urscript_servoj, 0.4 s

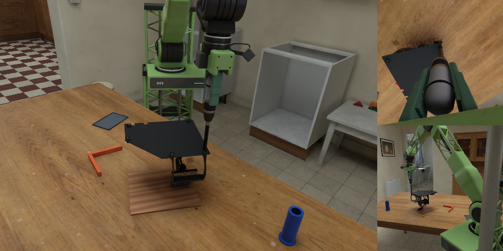R joints -2 36 87 -2 54 86, 925 24 350, 5 -2 -100, 99 13 5, 31. Torso joints 651. Base. Camera 1568 -140 643, -86 15 -48, 14 99 5
servoj([-0.0359, 0.6254, 1.5195, -0.0374, 0.9431, 1.4948])
rq_move(178)
set_torso([0.651])
set_base([0.000, 0.000, 0.0000])

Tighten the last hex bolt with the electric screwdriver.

servoj([-0.0360, 0.6265, 1.5185, -0.0374, 0.9436, 1.4951])
rq_move(255)
set_base([0.000, 0.000, -0.0002])
